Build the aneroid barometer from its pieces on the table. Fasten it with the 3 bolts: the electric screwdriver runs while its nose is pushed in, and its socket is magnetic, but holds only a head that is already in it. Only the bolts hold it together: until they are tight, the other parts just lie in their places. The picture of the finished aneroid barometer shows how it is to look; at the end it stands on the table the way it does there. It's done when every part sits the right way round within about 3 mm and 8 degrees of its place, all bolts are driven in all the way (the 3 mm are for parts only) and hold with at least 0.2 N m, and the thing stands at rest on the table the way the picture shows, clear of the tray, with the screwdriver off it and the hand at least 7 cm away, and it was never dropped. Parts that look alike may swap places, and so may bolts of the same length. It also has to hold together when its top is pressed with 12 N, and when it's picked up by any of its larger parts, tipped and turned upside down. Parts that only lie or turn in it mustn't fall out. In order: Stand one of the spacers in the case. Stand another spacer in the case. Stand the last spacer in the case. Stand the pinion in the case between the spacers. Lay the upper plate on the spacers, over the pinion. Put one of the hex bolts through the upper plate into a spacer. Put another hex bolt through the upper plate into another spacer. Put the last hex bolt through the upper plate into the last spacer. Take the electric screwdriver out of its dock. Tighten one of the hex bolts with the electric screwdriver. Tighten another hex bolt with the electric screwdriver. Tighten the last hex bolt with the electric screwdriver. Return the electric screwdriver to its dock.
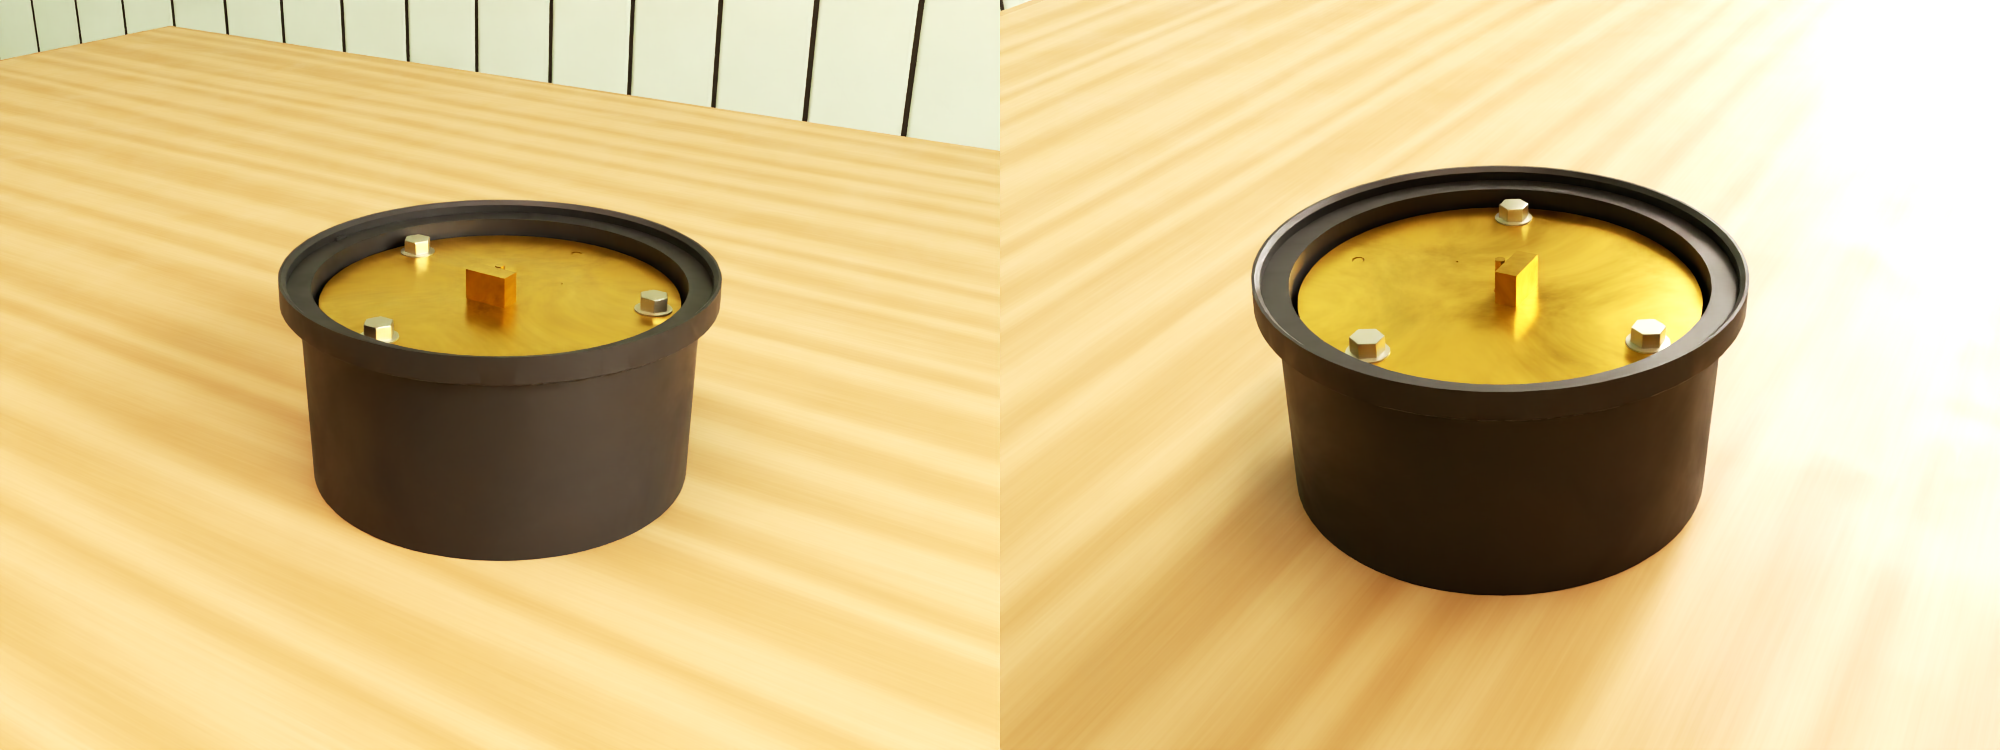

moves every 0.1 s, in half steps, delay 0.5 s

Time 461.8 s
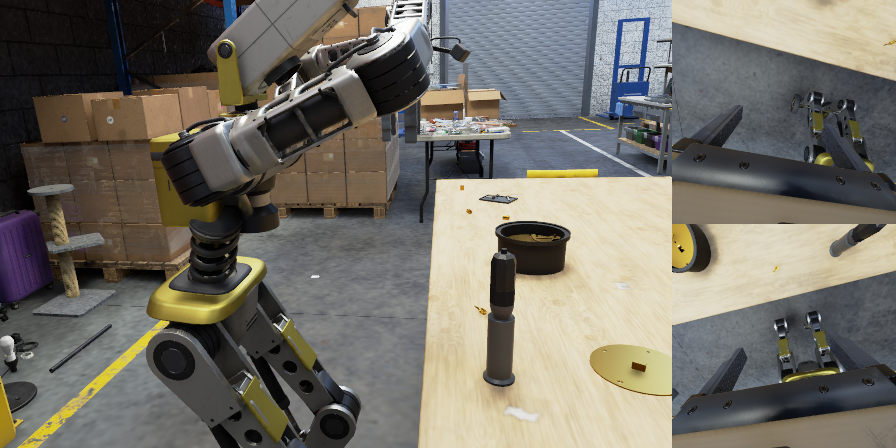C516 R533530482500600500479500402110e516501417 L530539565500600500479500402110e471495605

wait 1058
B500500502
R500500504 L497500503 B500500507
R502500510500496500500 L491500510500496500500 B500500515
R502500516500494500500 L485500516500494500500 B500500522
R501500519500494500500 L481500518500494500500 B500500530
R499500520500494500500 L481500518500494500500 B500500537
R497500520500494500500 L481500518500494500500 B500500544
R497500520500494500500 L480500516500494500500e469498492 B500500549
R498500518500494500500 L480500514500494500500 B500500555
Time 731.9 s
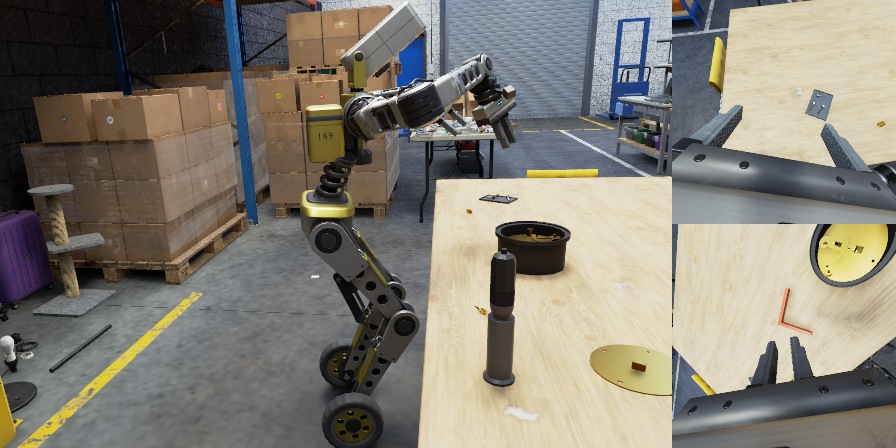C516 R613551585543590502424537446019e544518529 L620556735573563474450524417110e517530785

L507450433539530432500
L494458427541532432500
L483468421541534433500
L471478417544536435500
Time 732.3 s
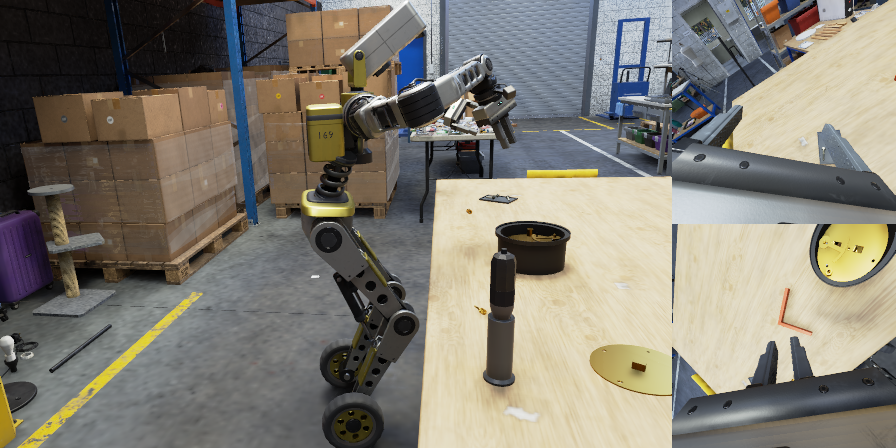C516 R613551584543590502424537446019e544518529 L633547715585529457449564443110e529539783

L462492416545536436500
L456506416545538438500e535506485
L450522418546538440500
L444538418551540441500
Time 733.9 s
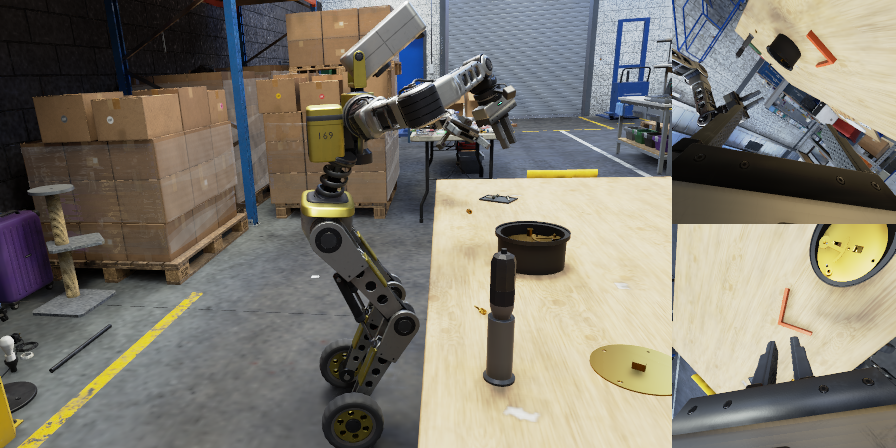C516 R612551584542591502424537446019e544519529 L608559660514525404589540524110e556545770

L500532506520512486500
L500524506515510488500
L501516504510506492500
L499510503
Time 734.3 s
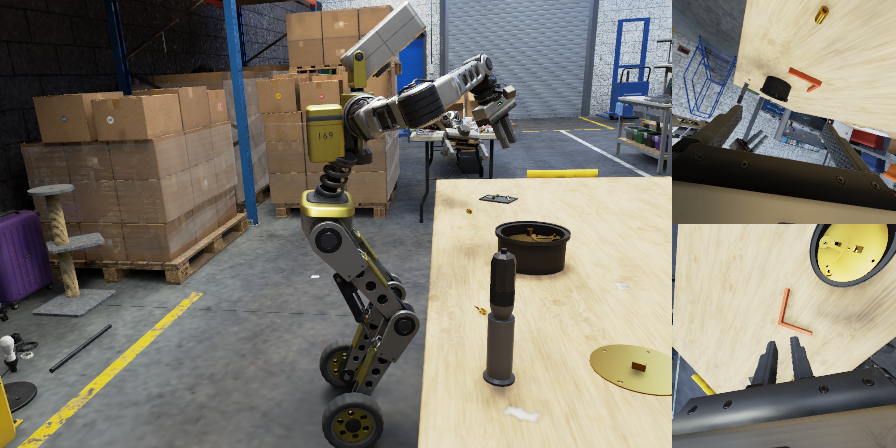C516 R612551584543590502424537446019e544519529 L605571660506546412598515514110e560545767

L500504500502502499500
hold
hold
hold
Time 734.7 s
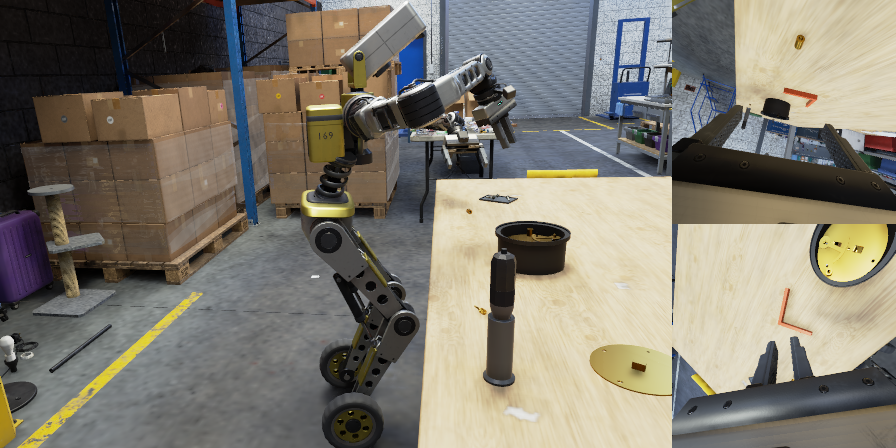C516 R613551584543590502424537446019e544519529 L605578661504558419600502506110e563544766

hold
hold
hold
hold
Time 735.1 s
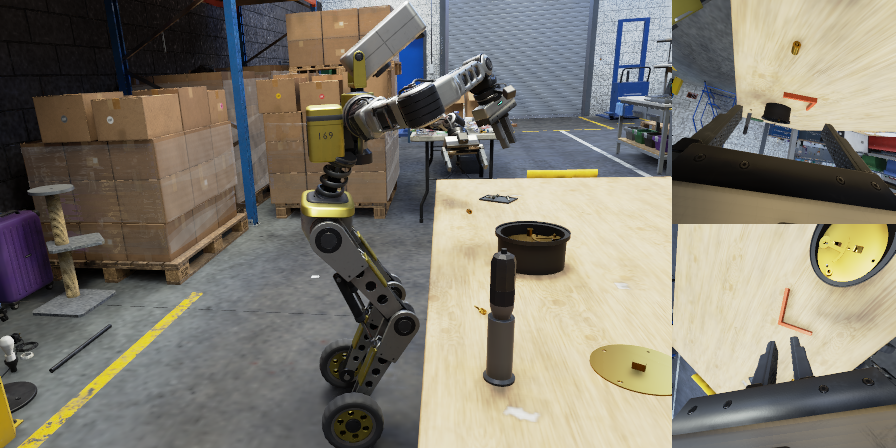C516 R612551584543590502424537446019e544519529 L605580661503560420600500504110e563544765

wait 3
L500508500500500500490
L500522500
L500540500500500500476
L500558500
L498570501500500500477
L499574503
L499574503500498500479
L500572500
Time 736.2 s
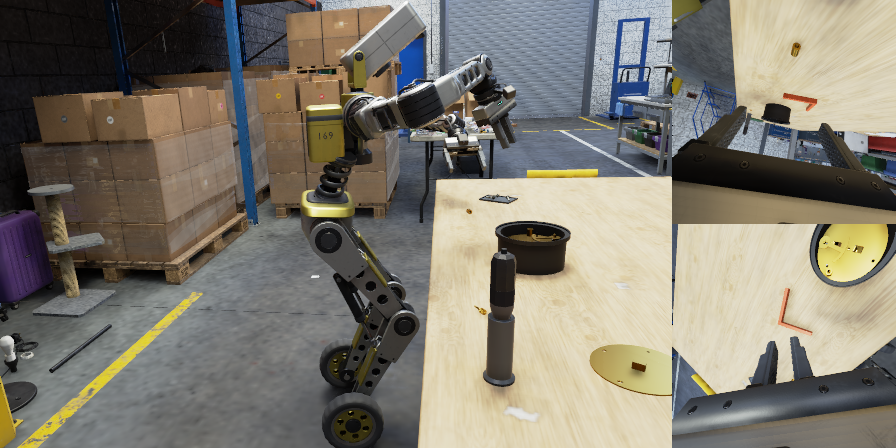C516 R612551584543590502424537446019e544519529 L605582661503560420600500504100e563545765

L500562500502500499491
L500544500
L500526500
L500512500
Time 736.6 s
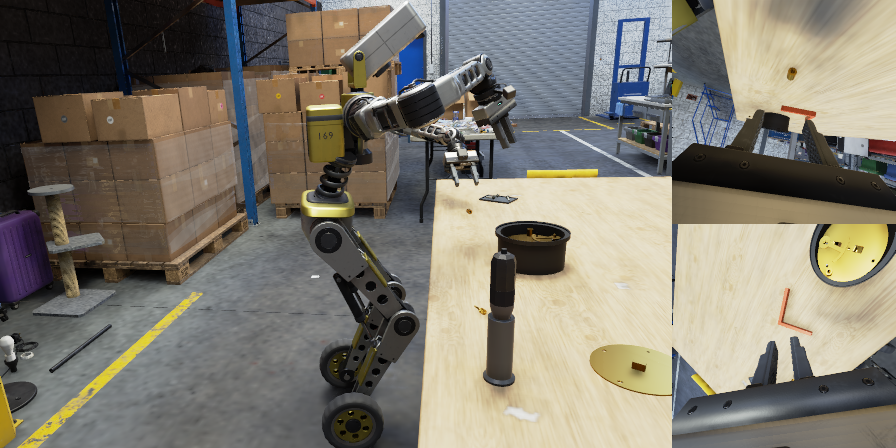C516 R612551584543590502424537446019e544519529 L605595661503560420600500504055e562552764

hold
hold
hold
hold
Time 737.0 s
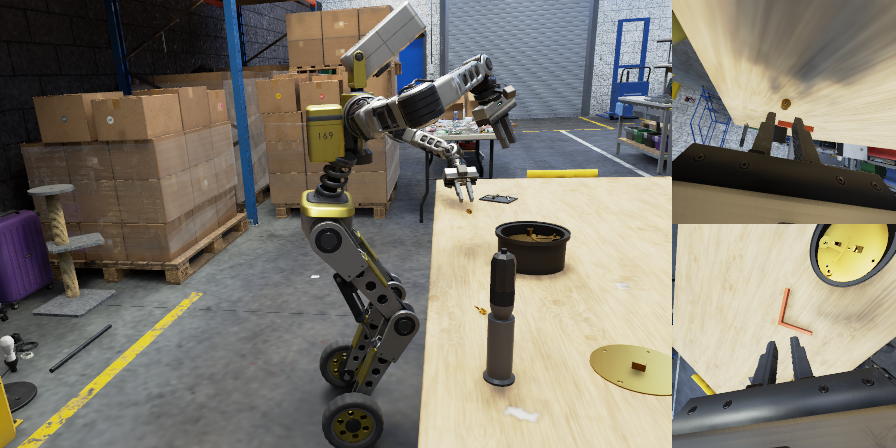C516 R612551584543590502424537446019e544519529 L604608661503560420600500504024e561558762

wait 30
L500504496
L501516480
L501528463
L502526465e509526473
L502514482499498498500
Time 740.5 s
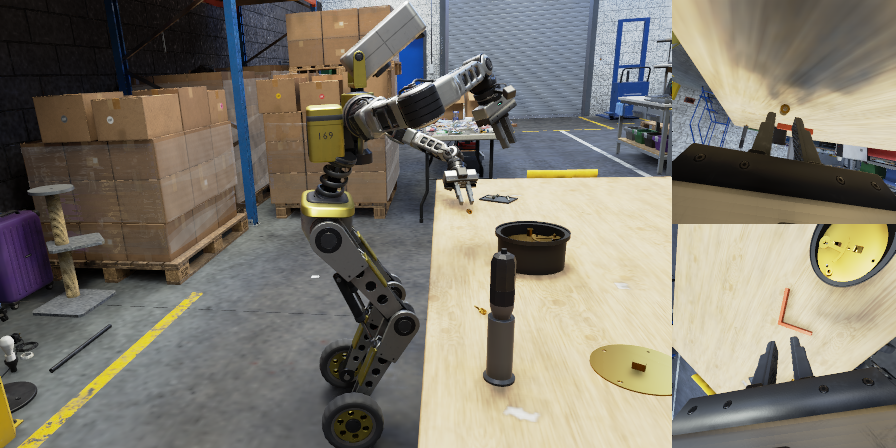C516 R612551584543590502424537446019e544519529 L604610661504561420600500505024e561558761

hold
hold
hold
hold
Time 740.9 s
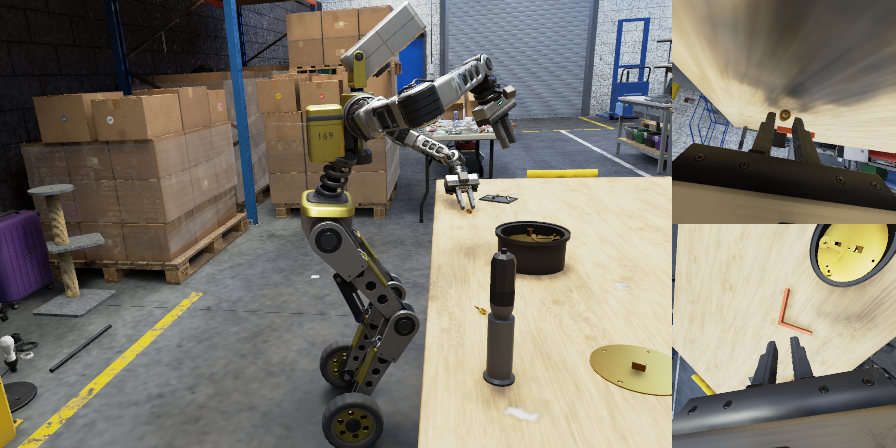C516 R612551584543590502424537446019e544519529 L605614656503561420600500504024e563561758

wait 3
L500500500500500500496
hold
L499500498500500500496
hold
L500500500500500500496
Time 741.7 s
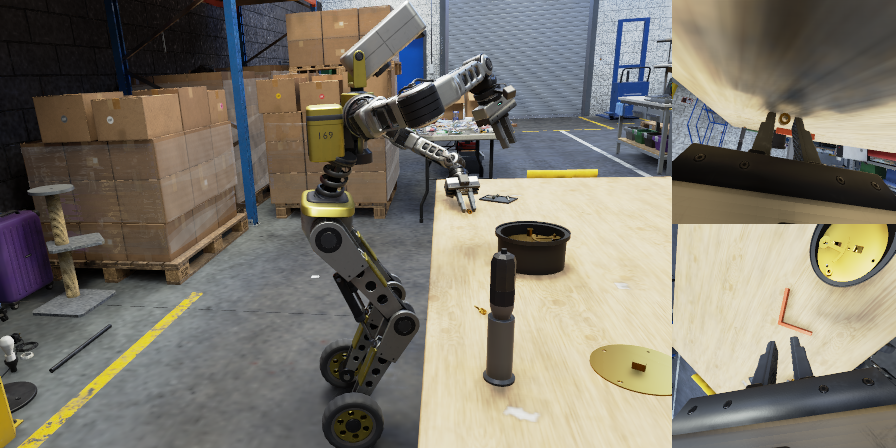C516 R612551584543590502424537446019e544518529 L605615655505560420600499505024e563563757

hold
L500500500501500502496
hold
hold
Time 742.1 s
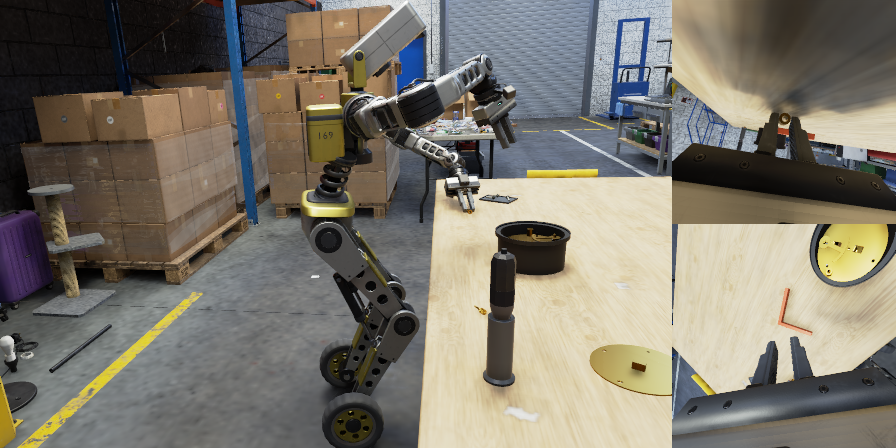C516 R612551584543590502424537446019e544518529 L605615655505560420600499505016e563563757

hold
L500500500
hold
hold
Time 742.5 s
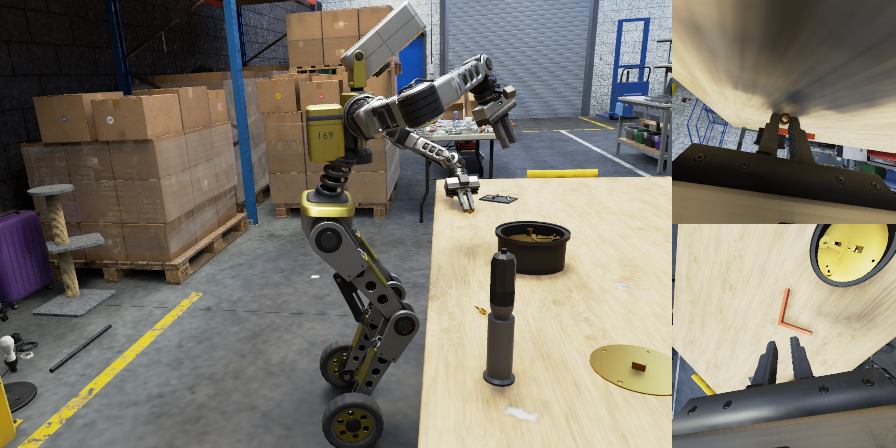C516 R612551584543590502424537446019e544518529 L605615655504560420600500505014e563563756

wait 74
L500490500
L500474500
L502454510502492499500
L505438524506478500500
L504444539514464503500
L503460548517454506500e477466536
L504476556518448508500
L506484562520442508500
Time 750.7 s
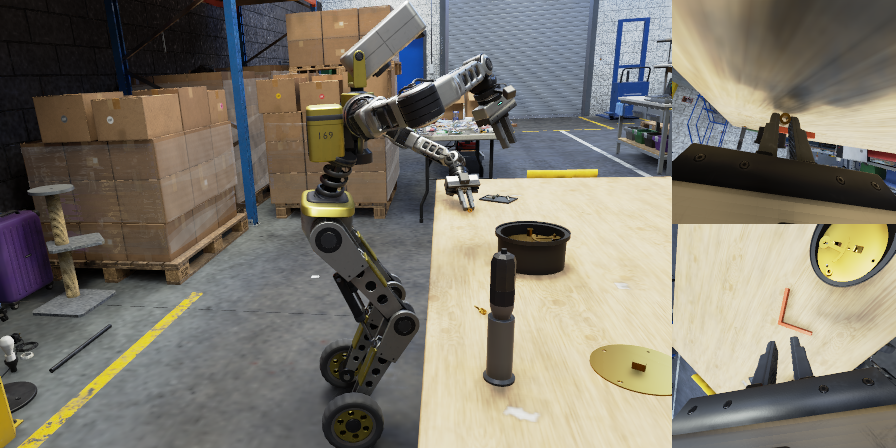C516 R612551584543590502424537446019e544518529 L605612655504560420600500505014e564562757

L509486565519440510500
L508488563518438513500
L507490564516440515500
L507488564515440518500
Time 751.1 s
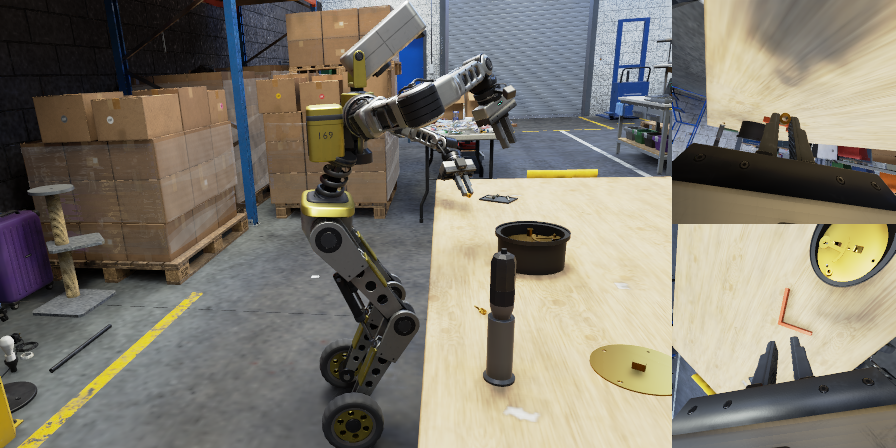C516 R612551584543590502424537446019e544518529 L605601662521567429596500528014e561552764

L505488564513440519500
L504490563511440519500
L504490563510440522500
L504490563506440523500
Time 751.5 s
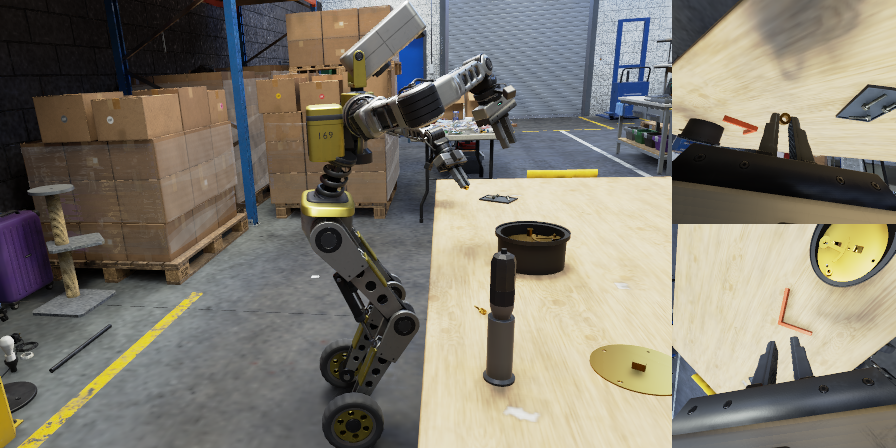C516 R612551584543590502424537446019e544518529 L607598676541578452575500566014e556551768

L501490561504442522500
L504488563502442523500e507480502
L504488563500442523500e506472504
L504488563498440522500
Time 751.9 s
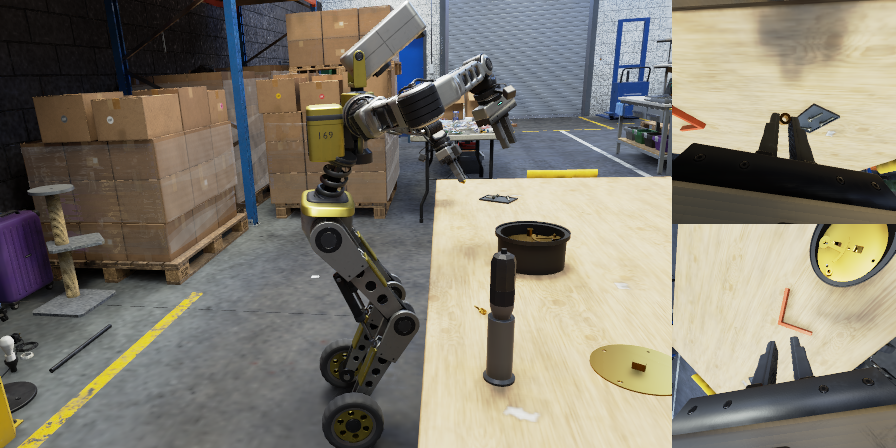C516 R612551584543590502424537446019e544518529 L608596689546587480540500592014e557550768

L503488561495440521500
L504488563493442522500
L504488563491442521500
L504486563487442518500
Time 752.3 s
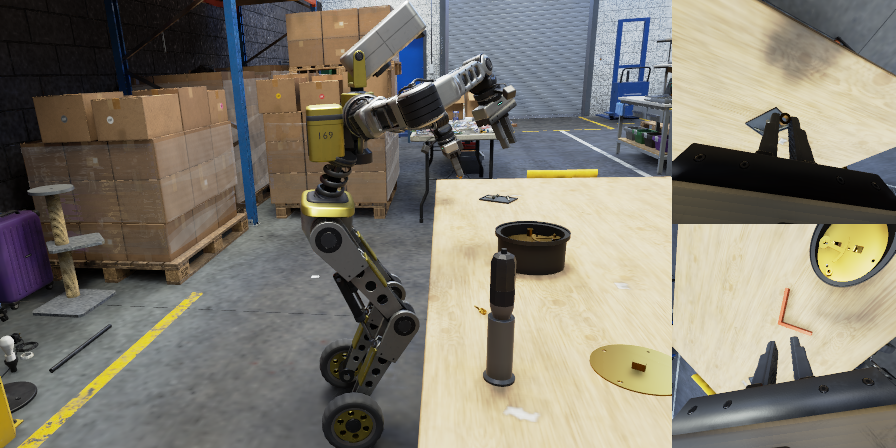C516 R612551584543590502424537446019e544519529 L608593703535594500498501600014e559547768

L503488561487442516500
L506488562485442516500
L506488562483442513500
L506488562483440511500
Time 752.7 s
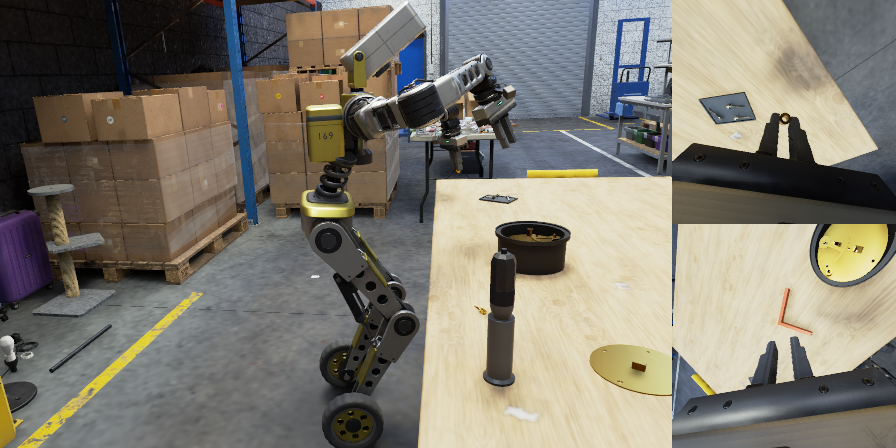C516 R612551584543590502424537446019e544519529 L609591716517598508455500589014e558544770

L505488560480440510500
L505486560479442508500
L504488558480446503500
L502490552484450502500
